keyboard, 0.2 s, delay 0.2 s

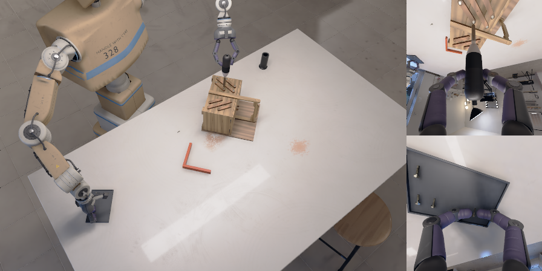R -454 1373 499, 1 100 -7, 26 -7 -96, 7, tips 0 -12 130, 0 12 130. L 104 1035 1054, 8 77 -63, 99 2 14, 28, tips 0 22 145, 0 -22 146. Base. Camera 2135, 0 84 55, 100 0 0

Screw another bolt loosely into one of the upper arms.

R> d1 f4 w1 L> x15
